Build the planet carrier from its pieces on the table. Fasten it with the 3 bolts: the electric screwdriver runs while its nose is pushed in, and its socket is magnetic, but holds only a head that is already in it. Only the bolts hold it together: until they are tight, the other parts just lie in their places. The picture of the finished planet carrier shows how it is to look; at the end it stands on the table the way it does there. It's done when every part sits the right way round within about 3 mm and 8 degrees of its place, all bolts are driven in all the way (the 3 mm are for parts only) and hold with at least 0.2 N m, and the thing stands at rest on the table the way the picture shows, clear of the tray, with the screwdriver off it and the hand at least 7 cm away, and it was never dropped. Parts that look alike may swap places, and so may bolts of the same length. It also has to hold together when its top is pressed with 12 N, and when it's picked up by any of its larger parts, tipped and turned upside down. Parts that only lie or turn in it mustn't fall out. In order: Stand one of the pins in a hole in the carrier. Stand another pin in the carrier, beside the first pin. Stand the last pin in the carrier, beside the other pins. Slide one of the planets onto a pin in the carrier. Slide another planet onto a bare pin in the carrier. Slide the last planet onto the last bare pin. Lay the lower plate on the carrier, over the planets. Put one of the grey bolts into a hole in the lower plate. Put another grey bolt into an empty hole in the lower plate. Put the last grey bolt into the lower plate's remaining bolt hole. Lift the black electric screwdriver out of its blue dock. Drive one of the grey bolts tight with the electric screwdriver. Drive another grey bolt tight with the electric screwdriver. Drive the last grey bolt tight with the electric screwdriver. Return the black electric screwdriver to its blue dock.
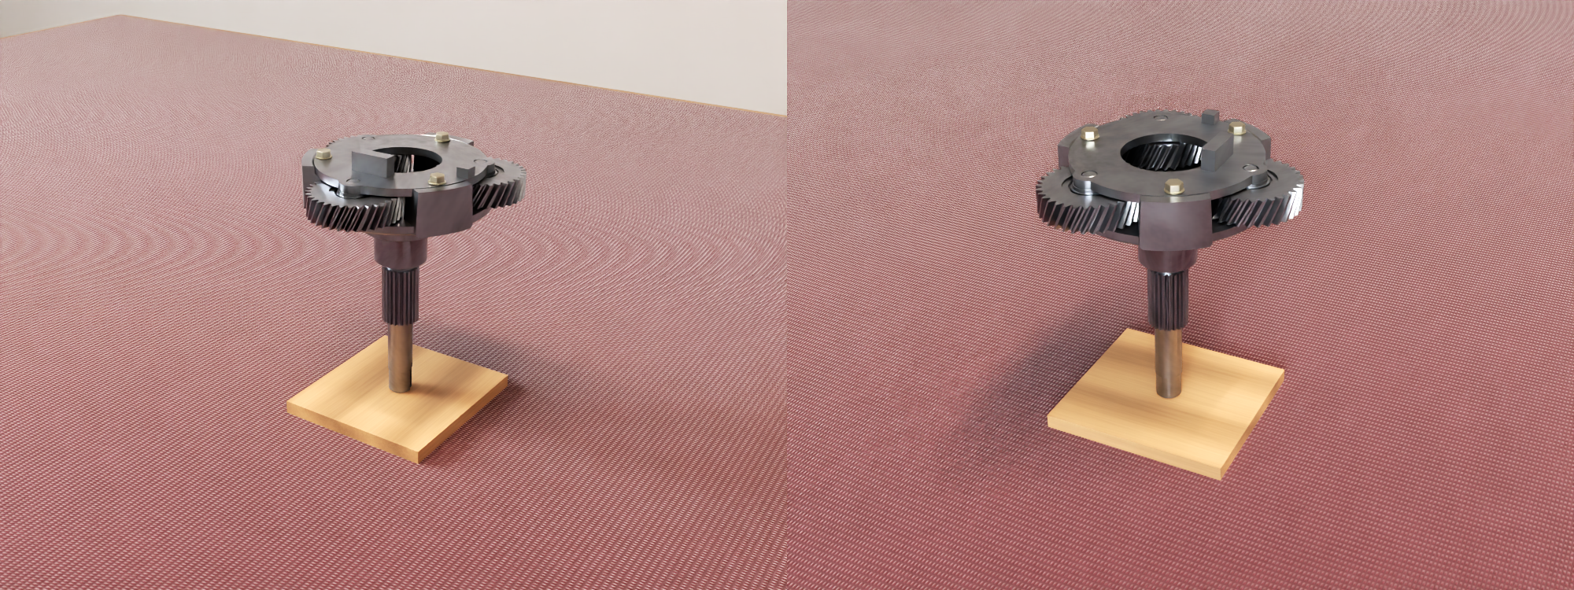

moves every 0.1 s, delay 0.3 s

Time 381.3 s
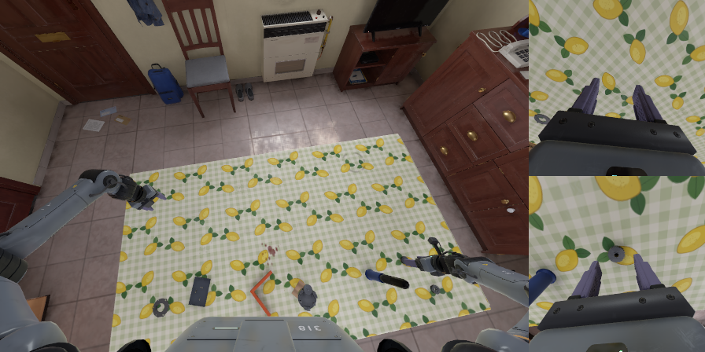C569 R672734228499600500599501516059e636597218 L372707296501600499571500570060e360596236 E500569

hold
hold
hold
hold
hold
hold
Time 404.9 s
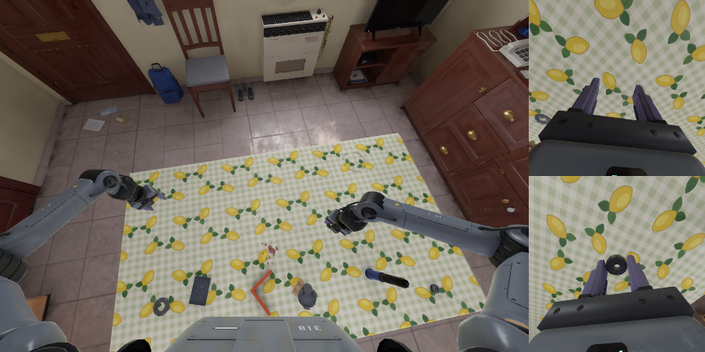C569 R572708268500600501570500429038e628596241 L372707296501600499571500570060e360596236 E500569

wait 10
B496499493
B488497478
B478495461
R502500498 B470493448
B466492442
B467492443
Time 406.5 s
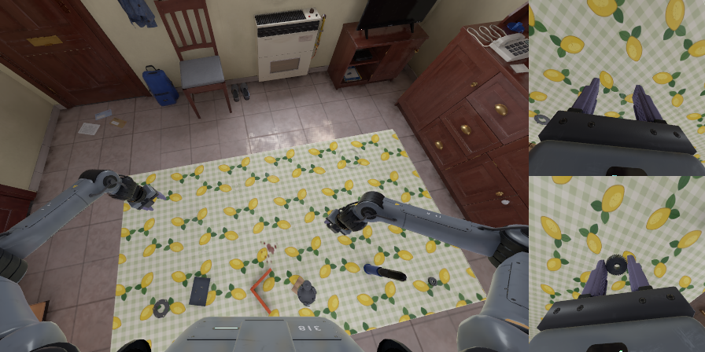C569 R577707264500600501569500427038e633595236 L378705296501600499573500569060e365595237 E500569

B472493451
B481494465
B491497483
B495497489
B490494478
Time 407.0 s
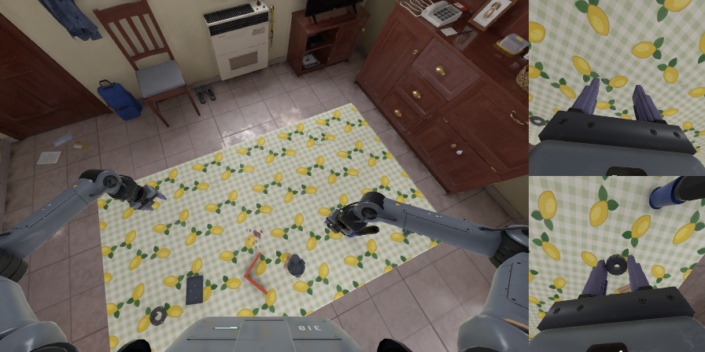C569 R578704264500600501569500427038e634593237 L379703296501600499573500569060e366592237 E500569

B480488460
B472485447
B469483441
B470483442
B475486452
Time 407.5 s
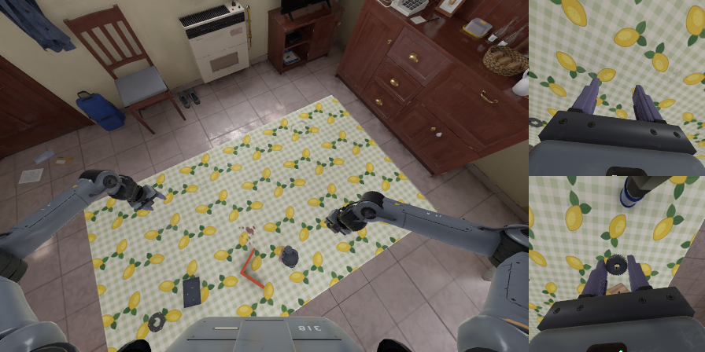C569 R582709263500600500570500429038e636597240 L382708290501600499571500570060e368597229 E500569

B483491467
B493496485
hold
hold
hold
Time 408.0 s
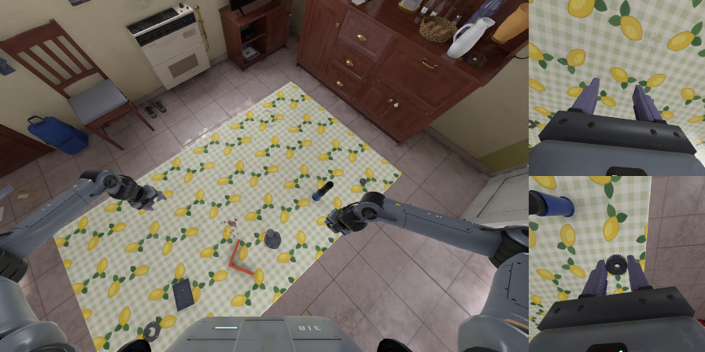C568 R576707271500600501570501429038e632595244 L375706298501600499571500570060e364595239 E500569

hold
hold
hold
hold
hold
hold
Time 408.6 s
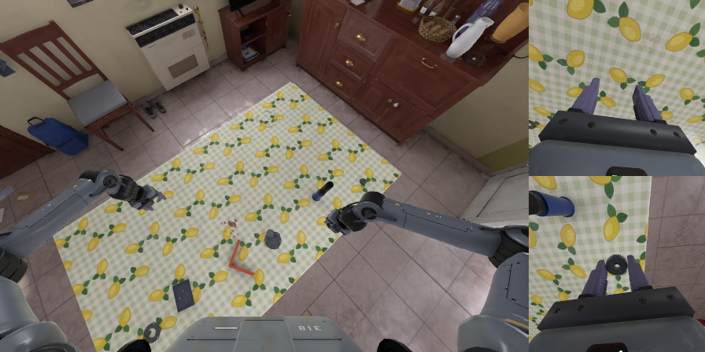C568 R575707272500600501571500430038e631595246 L374706297501600499571500571060e363595238 E500569

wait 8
R498500499
R493500497500498500500
R485500494500495500500
R473500489500491500500
R462499484500487500500
R455499481500485500500
R453500481499485500500
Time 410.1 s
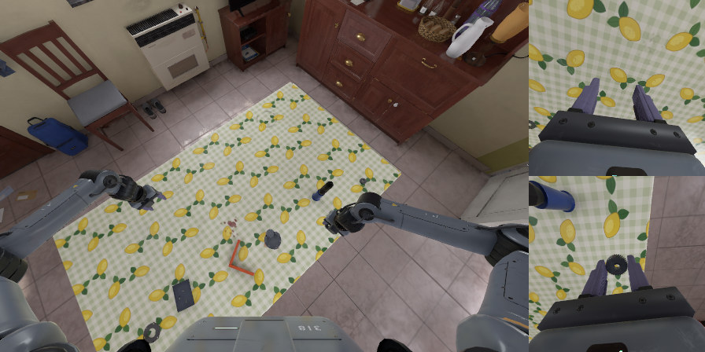C568 R571707271500600501574501432038e630596247 L374706297501600499571500571060e363595238 E500569

R452500480499485500500e465520526
R452500480500485500500
R452500481500484500500
R453501481499484500500
R455502482500485500500
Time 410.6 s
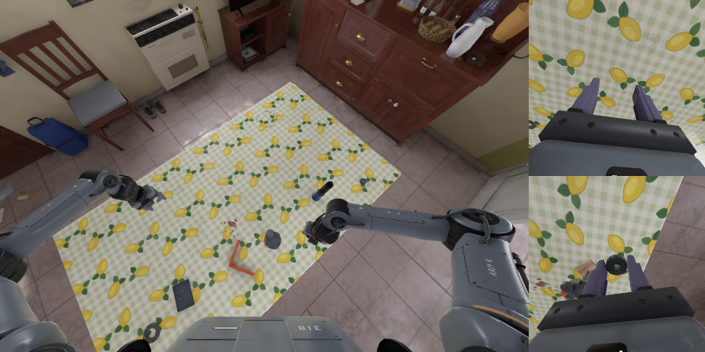C568 R545707260500600500590500457038e611609261 L374706297501600499571500571060e363595238 E500569

R460505484500487500500
R470510487500491500500
R481512492500494500500e479508503
R492511497
R498508500
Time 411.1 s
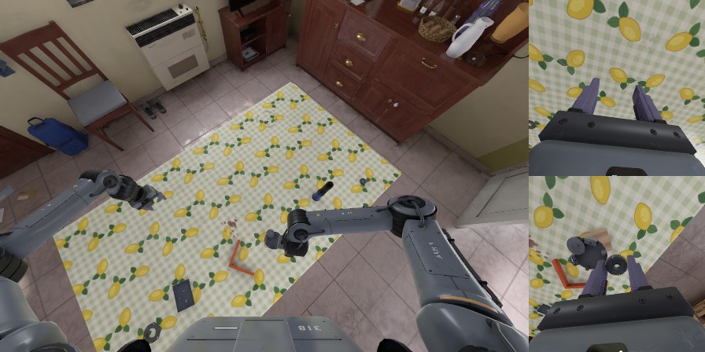C568 R520709250500600500599500484038e588619269 L374706297501600499571500571060e363595238 E500569

R500505499
R500501499
hold
hold
hold
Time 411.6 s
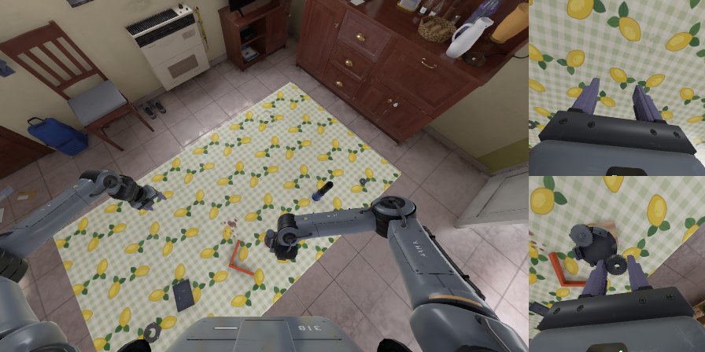C568 R517714249500600500599500487038e585621268 L374706297501600499571500571060e363595238 E500569

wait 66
R500500501
R500501503
R500502505
R501504507
R502505509
R501505509
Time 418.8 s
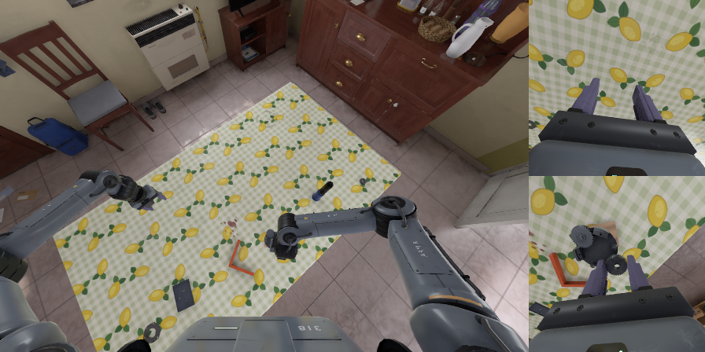C568 R517714250500600500599500487038e585621268 L374706297501600499571500571060e363595238 E500569

R501504509501500500500
R501503507
R501503505
R500501503
R500500501
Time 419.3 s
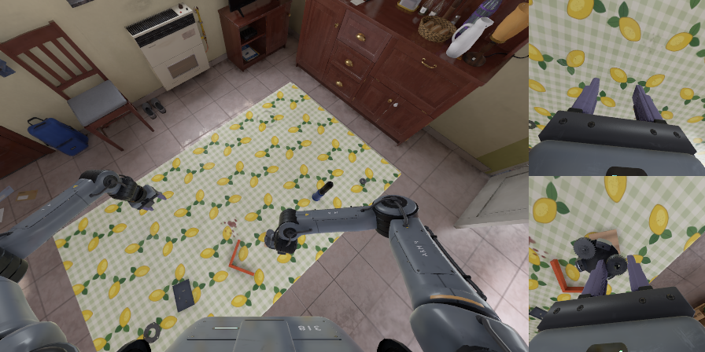C568 R518717255500600501599500487038e586620269 L374706297501600499571500571060e363595238 E500569

hold
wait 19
R500502500
R500504500
R500503500
hold
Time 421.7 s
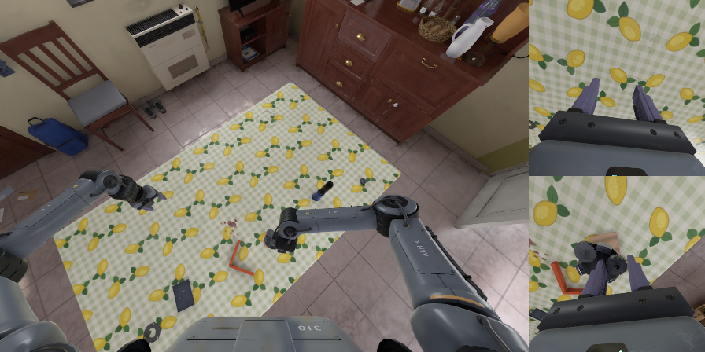C568 R518717255500600501599500487038e586620269 L374706297501600499571500571060e363595238 E500569

R500500501
hold
R499500501
R499500500
hold
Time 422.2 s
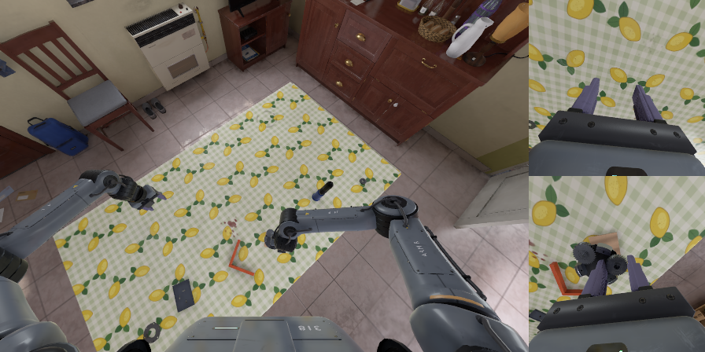C568 R518718255500600500599500487038e586620269 L374706297501600499571500571060e363595238 E500569

R499500499
hold
R500500498
R501501499
hold
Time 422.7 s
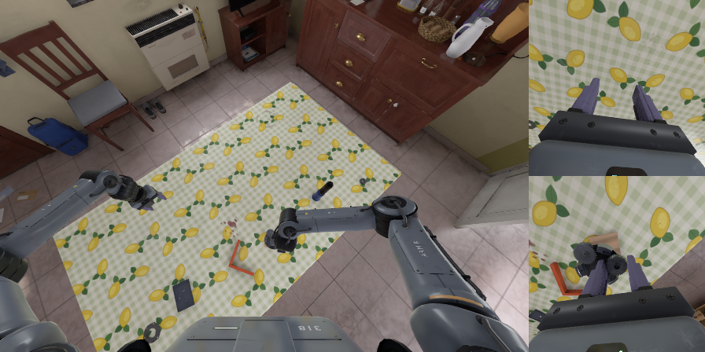C568 R517718255500600501599500487038e586620269 L374706297501600499571500571060e363595238 E500569

R501500500
R501500500
R500500501
hold
R500501500
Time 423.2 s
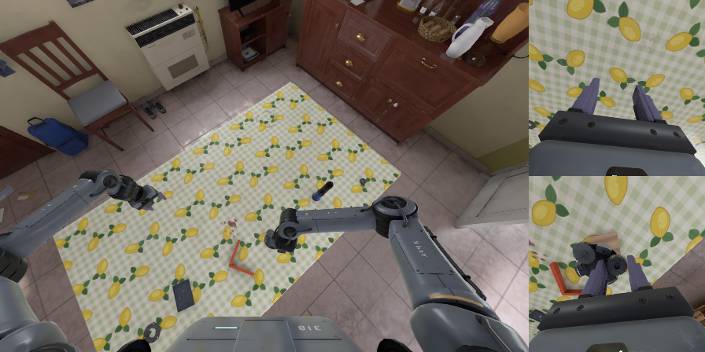C568 R518718255500600501599500487038e586620268 L374706297501600499571500571060e363595238 E500569

R500502500
hold
hold
R500500500
hold
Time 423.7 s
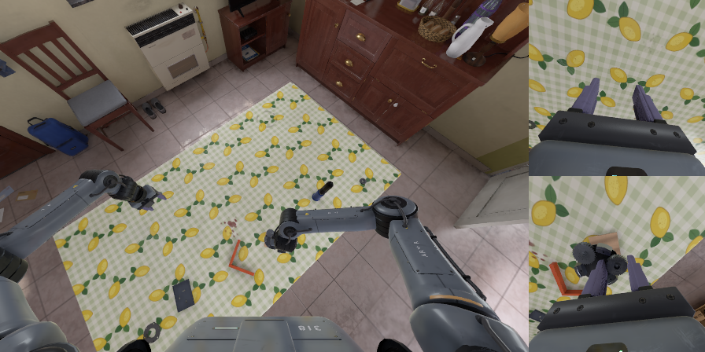C568 R518719255500600501599500487038e586621268 L374706297501600499571500571060e363595238 E500569

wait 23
R500501500
R500503500
R500505500
R500506500
R500506500
R500506500
R500506500
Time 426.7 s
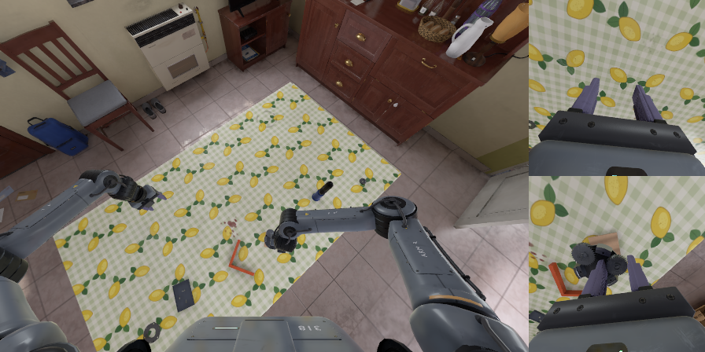C568 R518720255500600500599500487038e586621268 L374706297501600499571500571060e363595238 E500569

hold
hold
R500503500
R500502500
R500501500
hold
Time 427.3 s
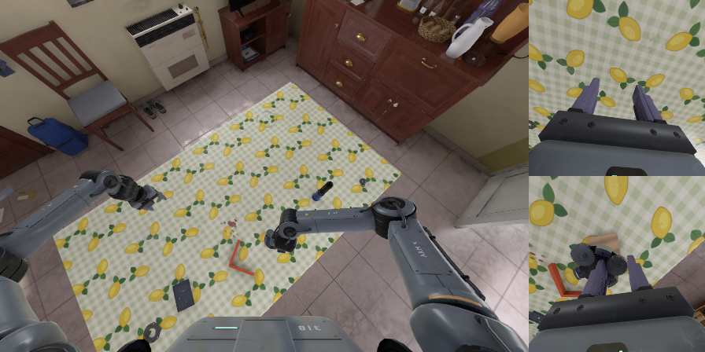C568 R518720255500600501599500487038e586621268 L374706297501600499571500571060e363595238 E500569

hold
R500500500
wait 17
R500501500500500500514
R500501500500500500505
hold
hold
hold
hold
hold
hold
hold
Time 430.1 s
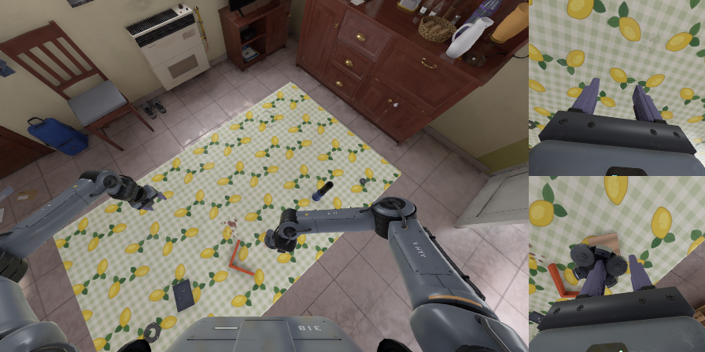C568 R518720255500600501599500487043e586621268 L374706297501600499571500571060e363595238 E500569

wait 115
R500498500 L500498500
R500495500 L500493500
R500490500 L500486500
R501482501 L501476500
R504478504500499500500 L500467501
R511478509500498500500 L499459501
R520481516500496500500 L499458500
R530486524500495500500 L500461500
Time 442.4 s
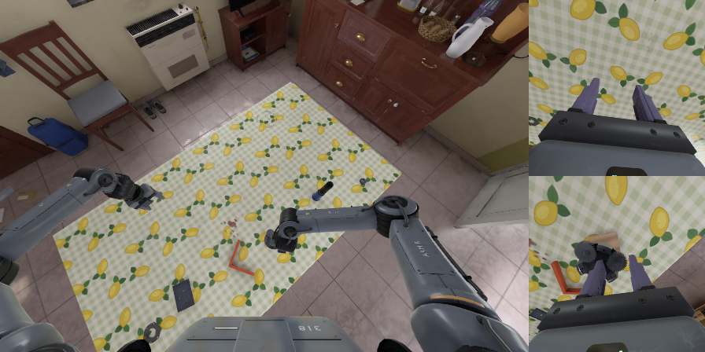C568 R518714256500600501599500487043e587618269 L374698297501600499570500571060e361590236 E500569

R536489529500494500516 L500469500
R538490530499493500500 L501480500
R540491530499493500500 L500490499
R541492531500493500500e530475493
R542492530500492500500 L501499500
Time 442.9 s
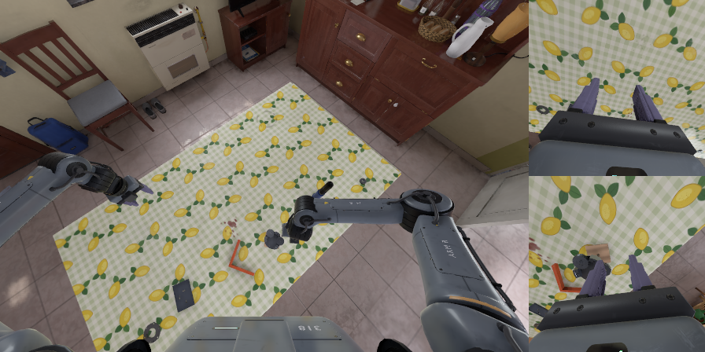C568 R530706266499600501600501495043e600610270 L374678297501600500571500571060e358583232 E500569

R542490529500492500500
R543490527500493500500
R542489526500492500500
R543489524500491499500
R544489522500491499500
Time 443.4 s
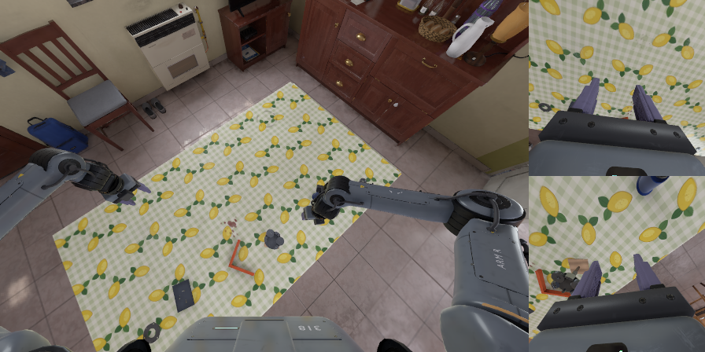C568 R556700284499600500599501511059e619594263 L374675297501600499571500571060e357582232 E500569

R546488519500491500500
R547488515500491500500
R548488512500490500500e516483483
R548487508500489500500
R549486503500489500500
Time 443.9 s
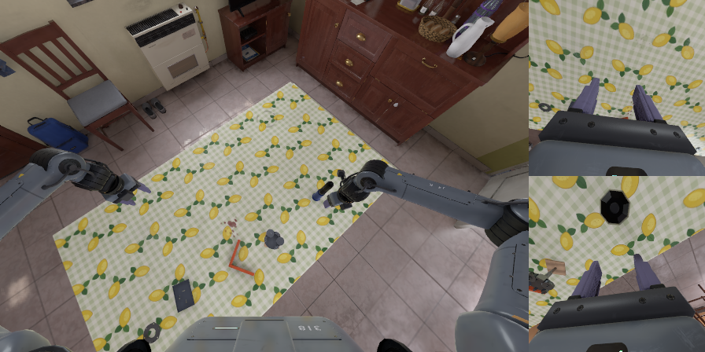C568 R578694295500600500597500526059e627587256 L374675297501600499570500571060e357582232 E500569

R548486497500489500500
R547485491500489499500
R546485485500489499500
R545486481500489500500
R543486478500489500500
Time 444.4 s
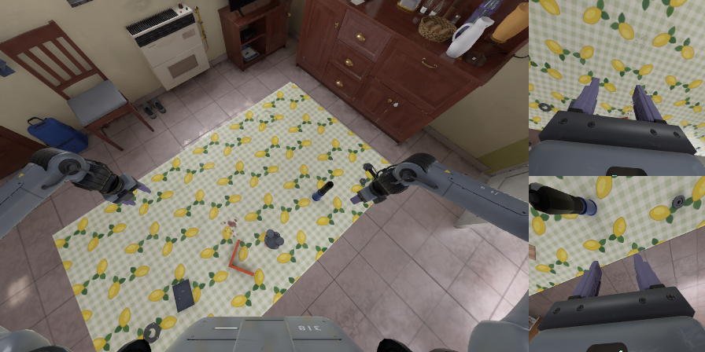C568 R605687298499600500589501545059e636578244 L374675297501600499571500571060e357582232 E500569

R541487476500489500500
R537488475500490500500
R531489478500491500500
R521493485500494500500
R511496492500497499500
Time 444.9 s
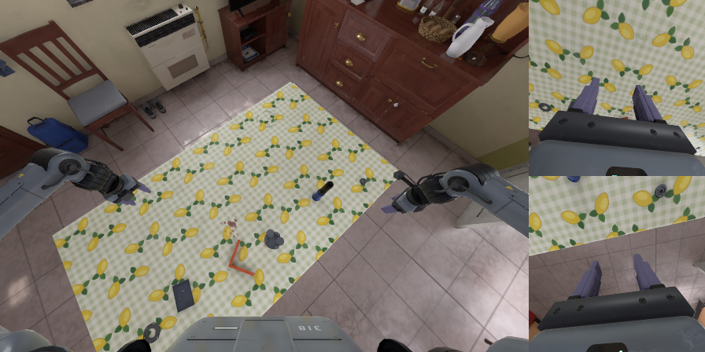C568 R629679287500600500577500563059e644573225 L374675297501600499571500571060e357582232 E500569

R504499497 L499500500
hold
R500500500
hold
hold
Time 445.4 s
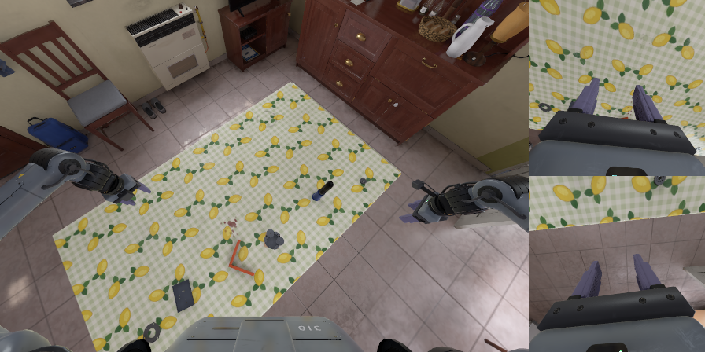C568 R639675280500600500571500571059e645570216 L374675297501600499570500571060e357582232 E500569

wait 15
R500501500 L500501500
R500503500 L500503500
R500508500e500507500 L500508500
R500513500e500514500 L500513500
R500517499e500519499 L500518499e500518500
R500520500e500522499 L500521500e500521500
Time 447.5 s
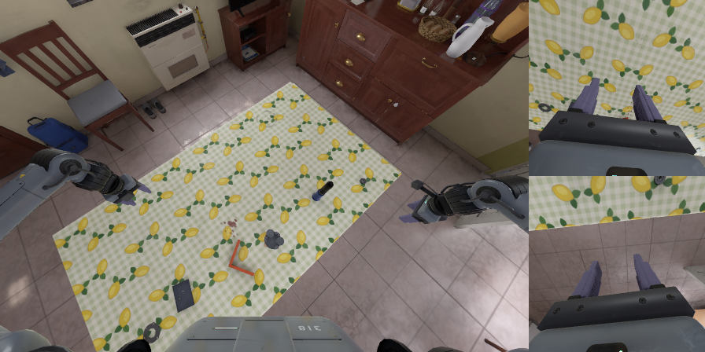C568 R639677280500600500571500571059e645572216 L374677297501600499570500571060e357583232 E500569

R500525500e500526500 L500525500e500525500
R500529500e500529500 L500528500e500529500
R500532500e500532500 L500531500e499532500
R500536500e500536499 L500533500e499534500
R500540499e500540499 L500535500e498535500
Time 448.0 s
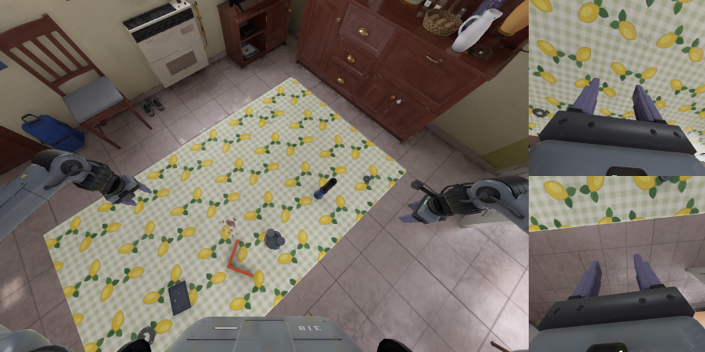C568 R641676283501600500570500571059e647570219 L375677299501600499570500571060e359581233 E500569

R501542499e501542498 L500536500e497536501
R501542498e501542498 L500536500e495537501
R500538498e502538499 L500535500e494537501
R501533501e503534500 L500534500e492536501
R500532501e504532500 L500532500e491535501
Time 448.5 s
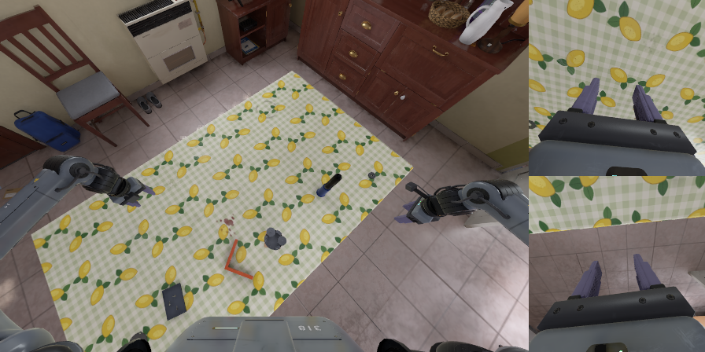C569 R644687281500600500570500571059e649582218 L378687297501600499570500571060e364592231 E500569

R500530500e505530500 L500529500e489533502
R500526500e506526500 L500526500e488529502
R500522500e506523500 L500522501e487526502
R500517500e507519500 L500518500e487522502
R500513500e506514500 L500513500e487517502
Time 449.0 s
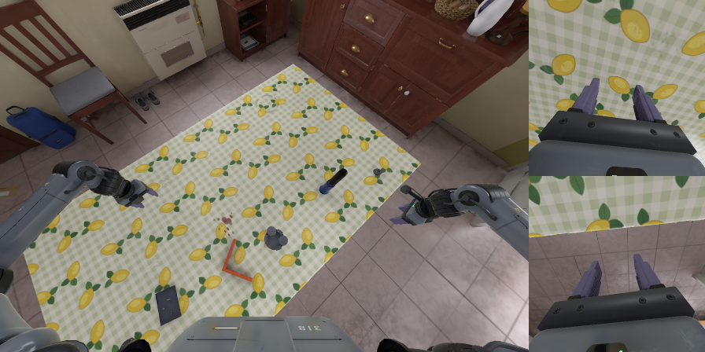C569 R641688281500600500571500571059e645583217 L376688298501600499571500571060e362594232 E500569

R500508501e506509501 L500508500e488512502
R500504500 Le490507502
Le492503502
Re503499501
Le496501501
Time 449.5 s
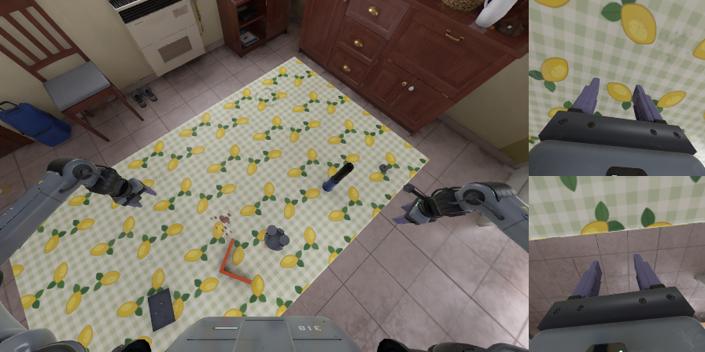C569 R642681278501600500571500571059e647576213 L376681294501600499570500571060e361586228 E500569

Re501497501
Le499499501
Re500498502
L500502499e500504500
Re500497501
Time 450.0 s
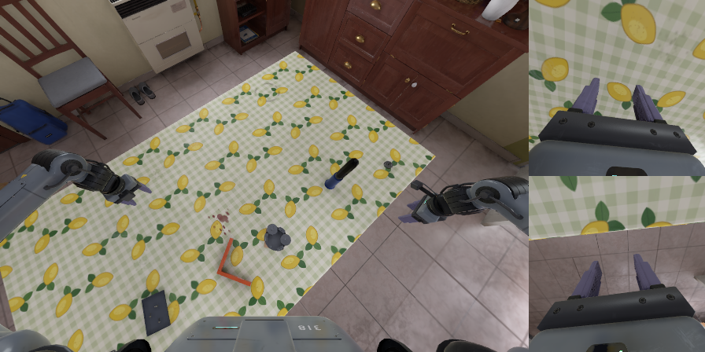C569 R642675281501600500570499572059e648571216 L376675293501600500569500572060e360581227 E500569

Le500504500
Re500498501
Le499503500
Re500498501
Le500503500
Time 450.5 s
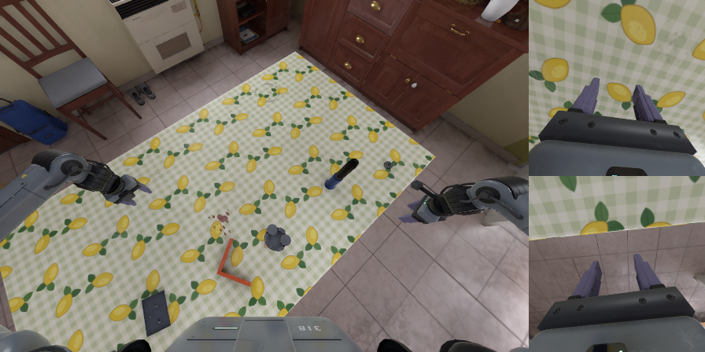C569 R635673278500600500571500571059e641568214 L370673295501600499570500571060e353578229 E500569

Re500497501
Le500504500
Re500497501
Le500503500
hold
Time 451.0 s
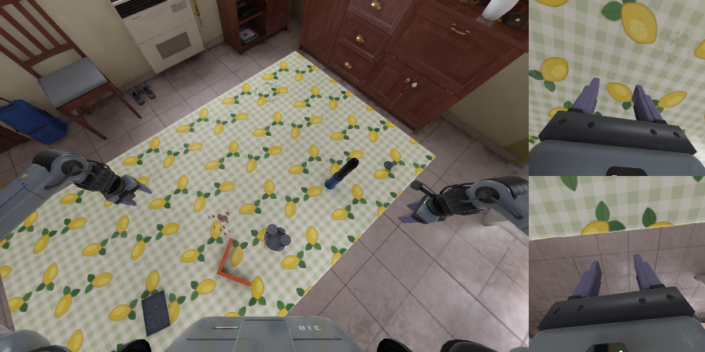C569 R641675280501600500570500572059e648571216 L376675293501600499569500572060e360581228 E500569

hold
hold
hold
hold
hold
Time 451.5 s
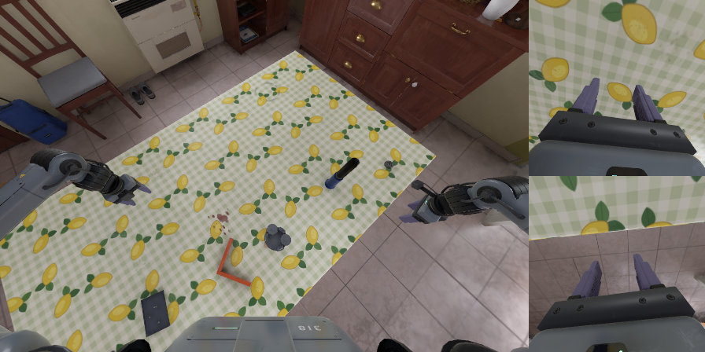C569 R641675280500600500570500572059e648570216 L376675293501600499569500572060e360581227 E500569

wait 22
B501501502
B508505511
B520513526
B531522542
B539529554
B544532560
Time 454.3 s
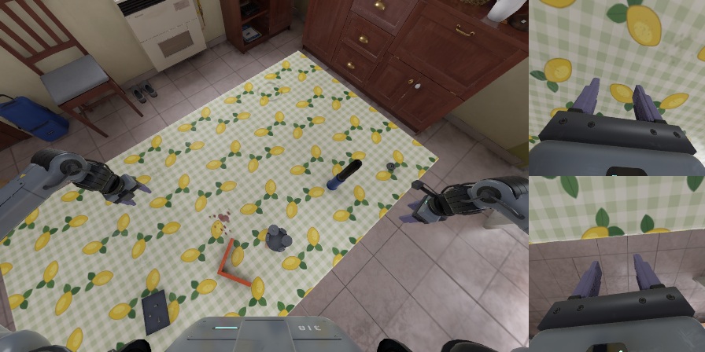C569 R638674286501600500568500574059e646570223 L372675292501600499567500574060e357581227 E500569

B545531561
B541528556
B534523546
B523515531
B510506514
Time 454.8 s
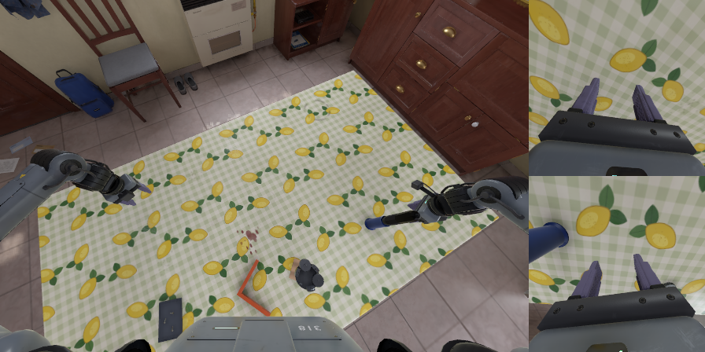C569 R635678287500600500568500573059e646573217 L370677295501600499568500573060e358584229 E500569

hold
hold
hold
hold
hold
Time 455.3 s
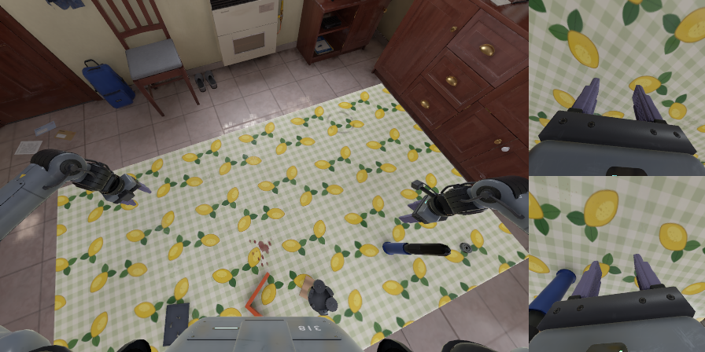C569 R640681278501600500571500571059e645577214 L374682295501600499570500571060e358588229 E500569

hold
hold
hold
hold
hold
